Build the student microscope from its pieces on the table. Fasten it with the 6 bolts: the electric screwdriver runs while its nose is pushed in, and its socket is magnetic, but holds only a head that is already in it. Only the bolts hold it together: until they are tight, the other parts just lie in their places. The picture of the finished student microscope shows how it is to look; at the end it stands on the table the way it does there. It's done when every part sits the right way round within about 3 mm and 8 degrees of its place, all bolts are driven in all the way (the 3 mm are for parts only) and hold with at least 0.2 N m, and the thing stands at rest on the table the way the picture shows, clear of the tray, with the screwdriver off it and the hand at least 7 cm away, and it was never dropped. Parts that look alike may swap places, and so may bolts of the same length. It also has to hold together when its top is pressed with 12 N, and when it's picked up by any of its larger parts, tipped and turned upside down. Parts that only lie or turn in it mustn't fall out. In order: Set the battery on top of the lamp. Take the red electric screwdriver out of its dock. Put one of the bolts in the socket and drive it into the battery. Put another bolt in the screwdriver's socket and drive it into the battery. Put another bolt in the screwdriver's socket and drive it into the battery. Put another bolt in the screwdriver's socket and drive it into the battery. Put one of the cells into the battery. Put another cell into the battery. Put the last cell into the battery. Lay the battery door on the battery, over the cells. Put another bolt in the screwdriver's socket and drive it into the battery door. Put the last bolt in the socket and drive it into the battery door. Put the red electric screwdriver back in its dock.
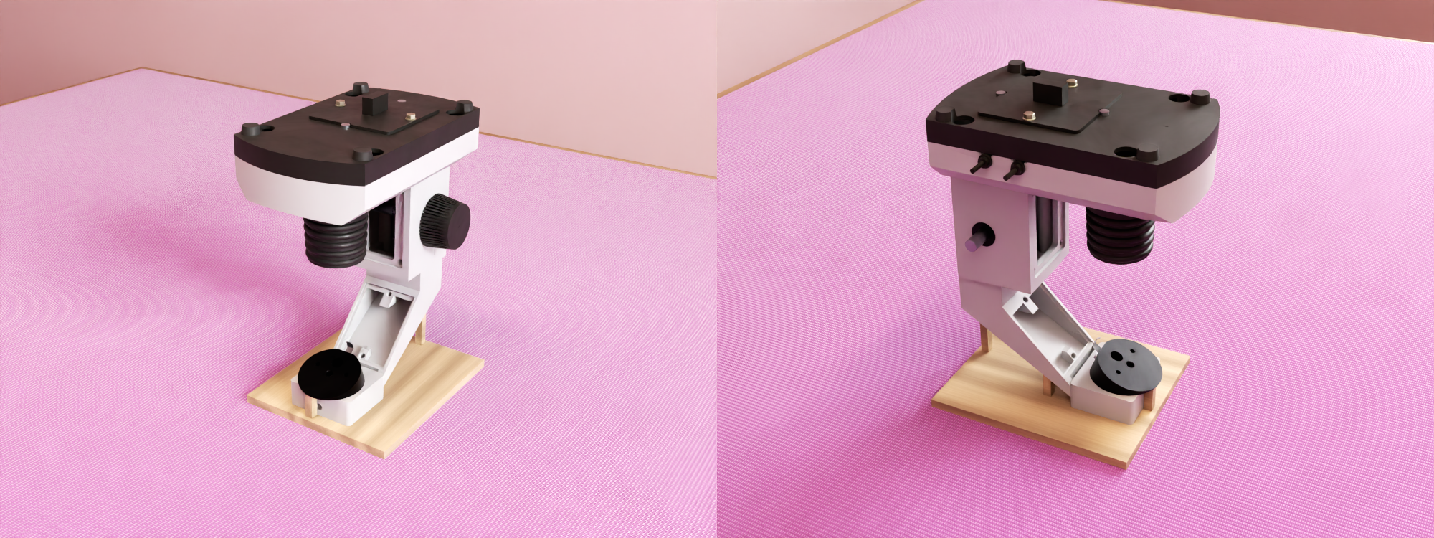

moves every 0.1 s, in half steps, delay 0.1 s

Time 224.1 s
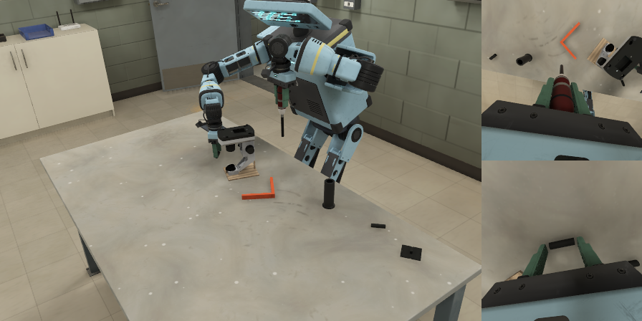C528 R459737720500600500520500598058e458662794 L529647636500600500447500585031e599617616

R500500500500500500497
R500500500500500500497
R500500500500500500497
hold
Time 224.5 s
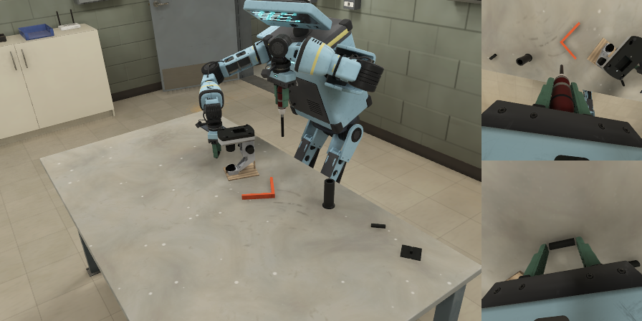C528 R459737720500600500520500598052e458662794 L529647636500600500447500585031e599617616

R500500500500500500497
hold
R500500500500500500497
hold
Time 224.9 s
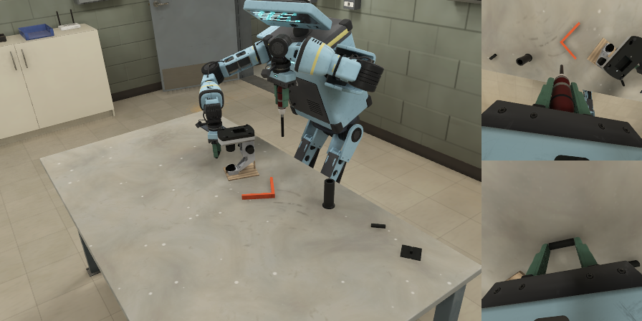C528 R459737720500600500520500598048e458662794 L529647636500600500447500585031e599617616

R500500500500500500497
R500500500500500500497
R500500500500500500497
R500500500500500500497
R500500500500500500497
R500500500500500500497
R500500500500500500497
R500500500500500500497
R500500500500500500497
R500500500500500500497
R500500500500500500497
R500500500500500500497
R500500500500500500497
R500500500500500500497
R501500501500500500497
R501500501500500500497
R499500501500500500497
